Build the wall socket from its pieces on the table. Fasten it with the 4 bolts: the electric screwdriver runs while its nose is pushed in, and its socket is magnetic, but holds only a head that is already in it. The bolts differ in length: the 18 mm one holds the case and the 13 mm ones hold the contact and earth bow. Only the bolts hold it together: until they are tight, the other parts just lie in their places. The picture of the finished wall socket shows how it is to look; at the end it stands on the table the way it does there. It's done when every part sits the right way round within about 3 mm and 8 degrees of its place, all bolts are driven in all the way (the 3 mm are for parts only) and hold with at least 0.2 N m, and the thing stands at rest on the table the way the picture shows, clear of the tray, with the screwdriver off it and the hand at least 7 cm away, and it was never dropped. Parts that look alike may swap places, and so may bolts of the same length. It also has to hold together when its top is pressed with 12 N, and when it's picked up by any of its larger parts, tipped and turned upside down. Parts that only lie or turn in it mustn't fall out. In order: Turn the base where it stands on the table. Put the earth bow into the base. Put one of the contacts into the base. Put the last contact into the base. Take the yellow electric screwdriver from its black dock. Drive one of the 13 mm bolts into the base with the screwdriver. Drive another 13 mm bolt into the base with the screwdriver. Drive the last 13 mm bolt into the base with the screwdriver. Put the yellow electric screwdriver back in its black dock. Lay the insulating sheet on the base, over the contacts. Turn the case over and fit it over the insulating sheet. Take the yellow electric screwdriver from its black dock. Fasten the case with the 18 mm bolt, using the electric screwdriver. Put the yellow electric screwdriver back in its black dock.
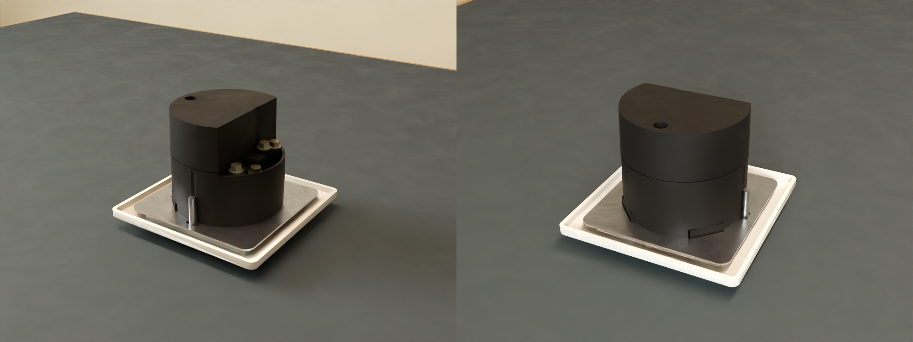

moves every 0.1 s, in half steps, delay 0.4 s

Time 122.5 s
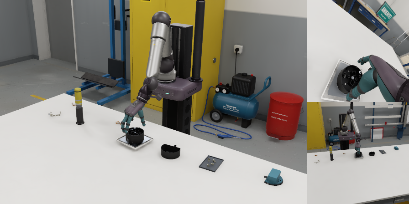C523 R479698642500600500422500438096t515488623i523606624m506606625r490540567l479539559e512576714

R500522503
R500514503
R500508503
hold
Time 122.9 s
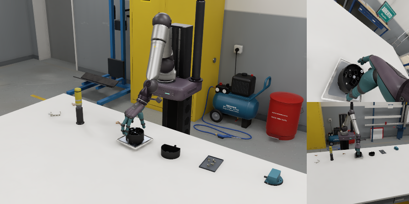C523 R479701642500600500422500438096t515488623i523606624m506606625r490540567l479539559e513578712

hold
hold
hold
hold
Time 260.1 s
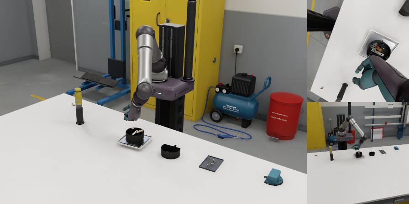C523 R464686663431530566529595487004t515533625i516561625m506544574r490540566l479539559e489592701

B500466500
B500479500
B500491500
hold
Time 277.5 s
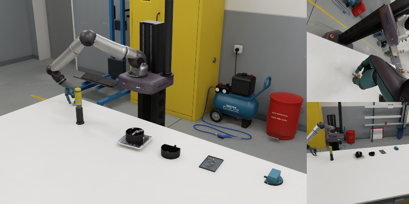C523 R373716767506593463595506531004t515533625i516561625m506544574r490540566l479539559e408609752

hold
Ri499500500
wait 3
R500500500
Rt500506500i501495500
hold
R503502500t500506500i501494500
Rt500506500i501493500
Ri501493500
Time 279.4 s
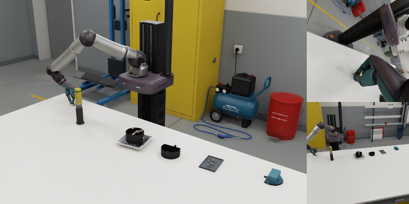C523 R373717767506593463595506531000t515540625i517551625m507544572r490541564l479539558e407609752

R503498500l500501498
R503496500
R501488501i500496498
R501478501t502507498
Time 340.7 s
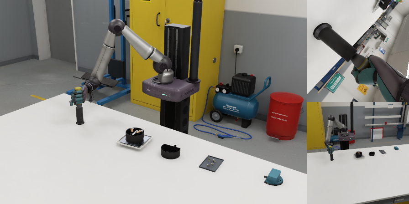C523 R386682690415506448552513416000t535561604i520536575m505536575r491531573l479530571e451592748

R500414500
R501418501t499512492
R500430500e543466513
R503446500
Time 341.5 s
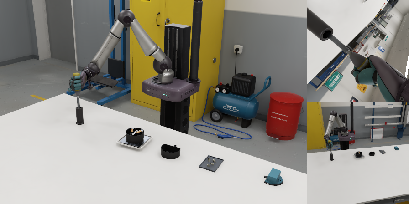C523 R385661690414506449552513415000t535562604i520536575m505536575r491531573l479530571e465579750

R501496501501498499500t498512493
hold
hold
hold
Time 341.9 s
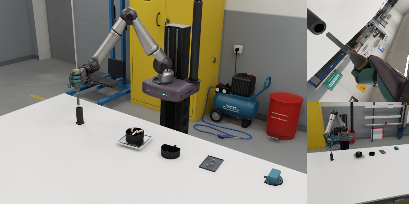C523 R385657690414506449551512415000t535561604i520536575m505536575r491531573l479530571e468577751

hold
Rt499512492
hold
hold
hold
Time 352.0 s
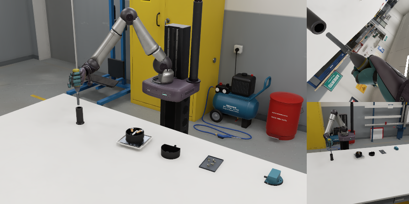C523 R385657690415506448552513416000t534561604i520536575m505536575r491531573l479530571e468577751

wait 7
Rt500512492
hold
hold
hold
hold
R503498500
R504496496500500494500
R507494490501502490500
R511490480502502480500t499512493
R515488470502502472500
R519486460503502462500
R521488451503502456500t498512492
R526490447504502452500
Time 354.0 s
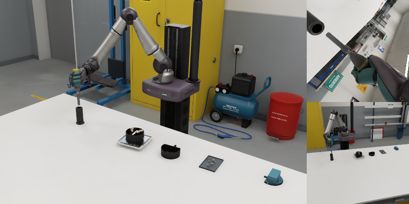C523 R385656689415508448552511415000t535561604i520536575m505536575r491531573l479530571e468577751

R528494447504502449500
R531496447504504449500
R534498447503504450500
R538504448503504450500t499512493
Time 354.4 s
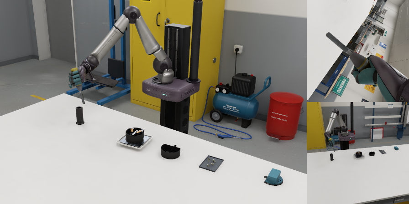C523 R388656682418526449553501415000t535561605i520536575m505536575r491531573l479530571e472574749

R541506448502502449500
R544510448502502449500
R547512448502502449500
R551514449503502450500
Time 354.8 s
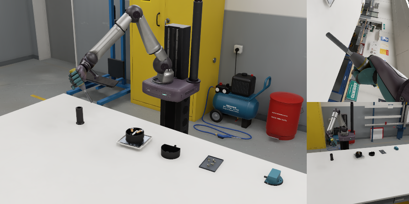C523 R393657673427548451550489414000t534561604i520536575m505536575r491531573l479530571e475573747

R555516448503502450500l499511474
R560516449502502449500
R562518449502504449500
R567518450502504449500
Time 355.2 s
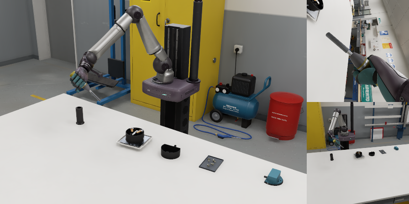C523 R399659666441565452545477414000t534561605i520536575m505536575r491531573l479530571e476573744

R572518450502502449500
R577520451502502449500l498510474
R581522450500502450500
R585522451500502450500t500512492
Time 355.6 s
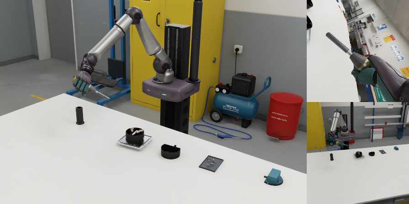C523 R411663656463581454534466413000t534561605i520536575m505536575r491531573l479530571e475574740

R589520450500502450500e488514480
R594520451500502450500
R596518451500504450500
R602516451500504450500i501506477
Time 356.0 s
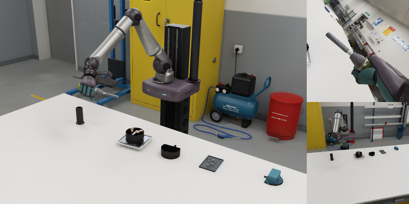C523 R422667649483587454524459412000t534561605i520536575m505536575r491531573l479530571e474575736

R605516451500502450500
R599512454499502455500
R588510460499502460500t499512493
R570506470499502469500i500506477
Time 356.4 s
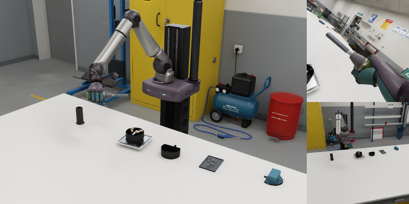C523 R439671639510588454509453412000t535561604i520536575m505536575r491531573l479530571e473578733

R549502480500500480500t498512493
R529498489500500489500
R514498497
hold
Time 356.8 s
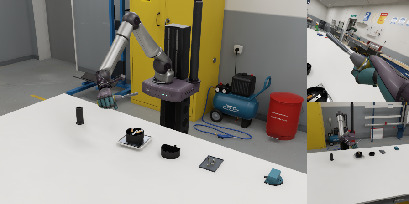C523 R456673631531583454496453412000t535561605i520536575m505536575r491531573l479530571e472580729

hold
hold
hold
hold
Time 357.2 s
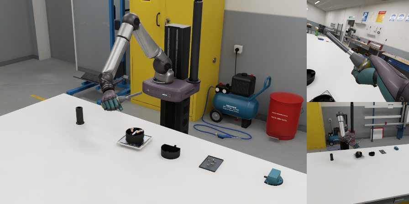C523 R461674629537581453492453412000t535561605i520536575m505536575r491531573l479530571e472581727

hold
Rt499512492
hold
Rl499511474
hold
hold
hold
hold
Rl498511474
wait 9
Rl498510474
hold
hold
hold
hold
hold
hold
hold
Rt499512493l498511474
Ri500506477
hold
hold
hold
hold
hold
hold
Rl499511474
hold
R503498503501502501500
R507502504503504503500
R516506507507506504500l498511474
R530514512514510508500
R544522514521516509500
R560530518529520513500
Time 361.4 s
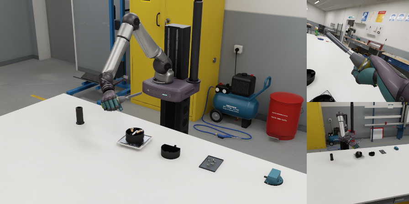C523 R461674629536581453492453412000t535561605i520536575m505536575r491531573l479530571e471581727

R573536519534524513500
R581538522537526513500
R585538523537528513500
R590538525538528512500t499512492
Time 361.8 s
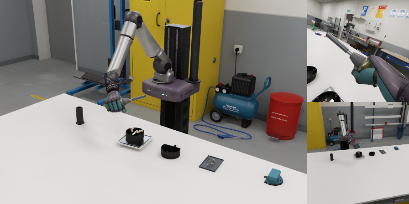C523 R466677631531585458488460409000t535561605i520536575m505536575r491531573l479530571e475578727

R591536523540526510500
R591532520538524509500
R588530518536524506500t499512492
R589526513534524505500l498511474
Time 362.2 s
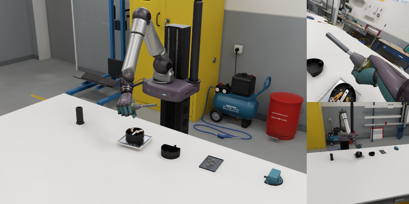C523 R478684634519594472476477406000t535561605i520536575m505536575r491531572l479530571e486573726

R596526512537526505500
R603524507538526503500
R609526507540526502500m500508476
R610524506540528499500
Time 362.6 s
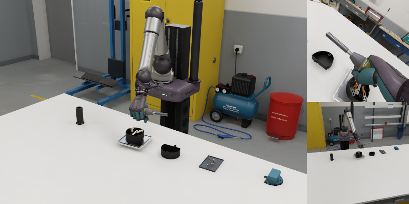C523 R492690638512599490464495407000t535561604i520536575m505536575r491531572l479529571e503570721

R612526504540528499500
R613526500540528496500l498511474
R616528497538526495500
R616528494539526493500
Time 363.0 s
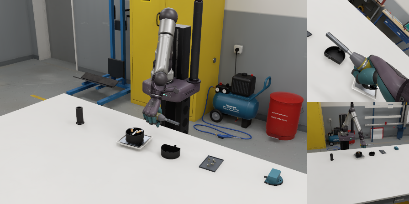C523 R509695639511599510451514414000t535561604i520536575m505535575r491531572l479529571e522572716

R617526493538526492500
R617526490538526489500
R614526487536526488500
R604528486532524489500m500508476
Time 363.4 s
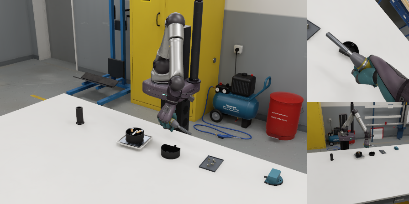C523 R527700640516594529439533428000t535562604i520536575m505535575r491530572l479529571e531577709

R590532486528522491500t499512493
R566534488521516492500
R545536493513510493500
R523530497
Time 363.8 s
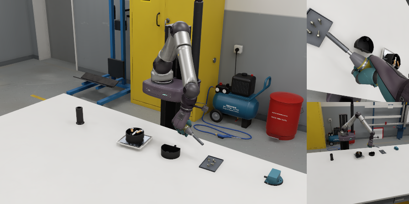C523 R546705639527585546432550447000t535562604i520536575m505535575r491530572l479529571e536586699

R508524500
R501512501500502500500
hold
R500500503497500500500
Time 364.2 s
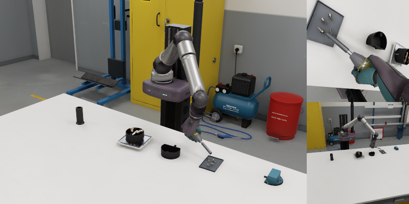C523 R558710637534578553430559460000t535561605i520536575m505535575r491530572l479529571e540597691

R500498503497500500500
hold
hold
hold
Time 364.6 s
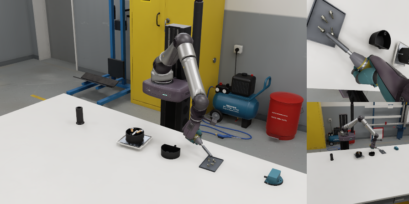C523 R558713637535577553430559461000t535561605i520536575m505535575r491530572l479529571e540599689

hold
hold
hold
hold
hold
hold
hold
Rl498511474
hold
hold
hold
hold
Ri501506477
Rt498513492
hold
hold
hold
hold
hold
Rt499513491
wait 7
Rt498512492
Ri500507477
Rm499508476
hold
hold
hold
Rl499512474
hold
hold
hold
Rm500508476l498511474
hold
hold
hold
hold
Rt498512493
hold
hold
hold
Rt499512492
hold
hold
Ri501506477
hold
hold
hold
hold
hold
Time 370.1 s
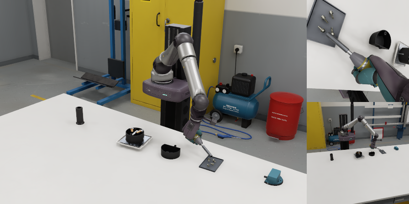C523 R558713637535577553430559460000t535562604i520535575m505535575r491530572l480529571e540599689

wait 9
Rm500508476
hold
hold
hold
hold
Rr499511474
hold
hold
hold
hold
hold
hold
R500496500499500499500
R501494501501502496500
R506492503507506490500
R511488505512512481500
R514486505518518473500i500507477
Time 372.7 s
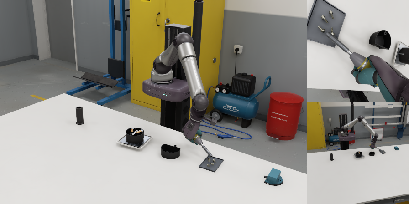C523 R558713637535577553430559460000t535562604i520536575m505535575r492528570l480529571e540599689

R514482505522520468500
R516482504520520467500r498513476
R513484504518516473500
R510488504511512480500
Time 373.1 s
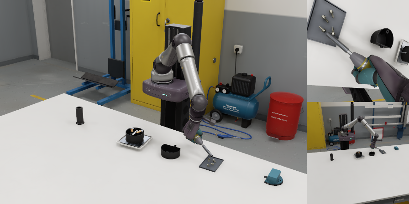C523 R560712637542572555432565466000t535562604i520536575m505535575r492528570l480529571e538600688

hold
hold
hold
hold
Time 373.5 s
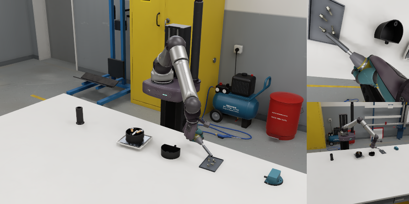C523 R563709638559557557442579481000t535562604i519536575m505535575r491528570l480529571e530602685

hold
hold
hold
hold
hold
hold
Ri501506477
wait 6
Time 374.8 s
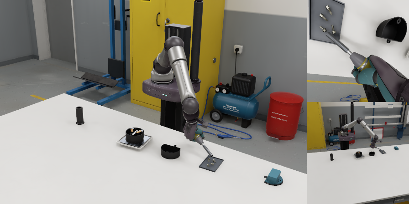C523 R564709638562554557444581483000t535562604i520535575m505535575r491528570l479528570e528603684

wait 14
Rl497511474
hold
hold
Rl498512474
hold
Rr498513477
hold
hold
hold
hold
hold
hold
Rt498512493
hold
hold
Rt498512492
hold
Rl498512474
hold
hold
hold
hold
hold
hold
hold
hold
Rl499513474
hold
hold
Rl498512474
hold
Rt499512492
hold
hold
Rr499513477
hold
hold
hold
Rm499508476
hold
hold
hold
Rr498513477
Rl497512474
hold
Rm500508476
hold
Rl498513475
R500500500
R501506499
R503512497
R504516496
R504512496
R503508497r498513478
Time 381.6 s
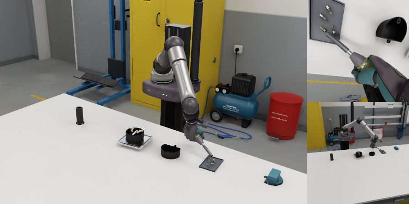C523 R564709638562554557444581483000t535562604i520535575m505535575r491528570l480528570e528603684

R501502499
hold
hold
hold
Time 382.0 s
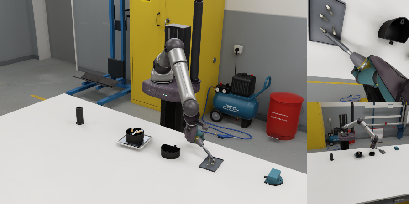C523 R564711637562554557444581483000t535562604i520535575m505535575r491528570l480528570e529605682

Rt499511493
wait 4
R500498500
hold
R501500499
R503498497
R504498496
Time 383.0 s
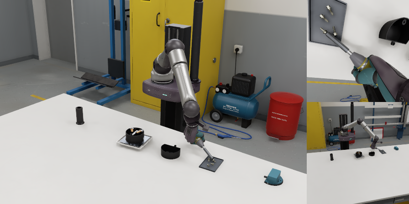C523 R565712636562554557444581483000t535562604i520535575m505535575r491528570l480528570e529606682

R504498496
R504500496
R504500496m500508476
R504498493
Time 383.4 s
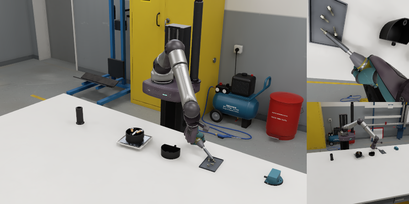C523 R565712636562554557444581483000t535562604i520535575m505535575r491528570l480528570e529606682

R504498493
R503498494
R504500496
R503500497
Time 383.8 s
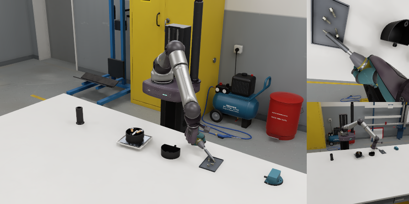C523 R566713635562554557444581483000t535562604i520535575m505535575r491528570l480528570e530607681

R503500497
hold
R501498499
hold
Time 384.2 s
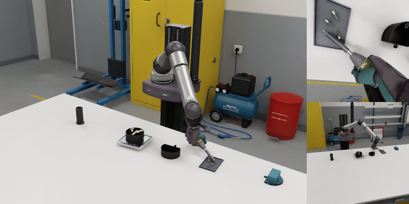C523 R566713633562554556444581483000t535562604i520535575m505535575r491528570l480528570e530608681

hold
hold
hold
hold
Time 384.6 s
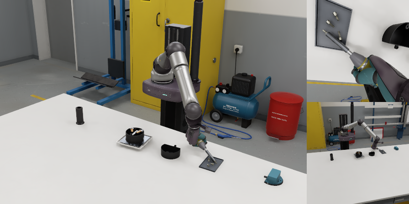C523 R567713633562554556445581483000t535562604i520535575m505535575r491528570l480528570e530609680

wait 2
R500496503
hold
R500492503
R500490503
R499484504
R496482507
R492478512
R490478516r499514478
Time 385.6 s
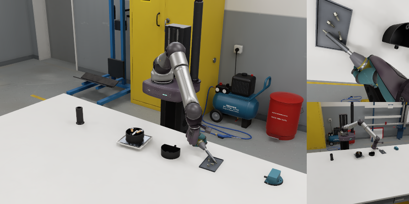C523 R567713633562554556445581483000t535562604i520535575m505535574r491528570l480528570e530609680

R490480516
R493484513
R495490509
hold
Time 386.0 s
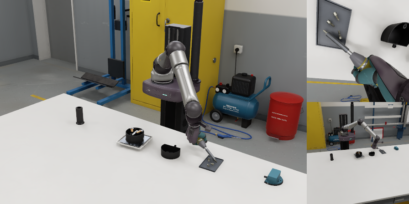C523 R567711633562554557444581483000t535562604i520535575m505535574r491528570l480528570e530608681

hold
hold
hold
Rr498513478
